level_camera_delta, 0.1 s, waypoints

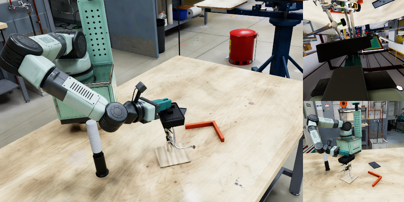R 9 498 867, 74 21 64, -66 3 75, 6. Camera 727, -4 49 87, 100 9 0

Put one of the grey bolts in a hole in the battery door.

R501501500499500501498
